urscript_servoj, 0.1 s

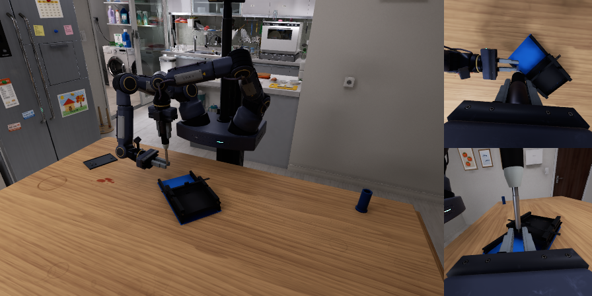R joints 20 67 -7 91 63 80 18, 452 -97 113, 0 100 -10, 100 0 0, 18. L joints -18 54 37 77 -45 78 64, 456 -86 266, 0 0 -100, 1 100 0, 32. Torso joints 553. Base. Camera 1300 501 723, -83 -32 -46, -37 93 3
servoj([0.3440, 1.1700, -0.1247, 1.5875, 1.1036, 1.3878, 0.3192]) # right
rq_move(214) # right
servoj([-0.3114, 0.9509, 0.6488, 1.3478, -0.7785, 1.3545, 1.1211]) # left
rq_move(181) # left
set_torso([0.553])
set_base([0.000, 0.000, 0.0000])

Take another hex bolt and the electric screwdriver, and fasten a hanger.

servoj([0.3459, 1.1697, -0.1249, 1.5869, 1.1026, 1.3897, 0.3191]) # right
rq_move(226) # right
servoj([-0.3123, 0.9499, 0.6493, 1.3481, -0.7774, 1.3554, 1.1231]) # left
rq_move(204) # left
set_base([0.000, 0.000, 0.0001])
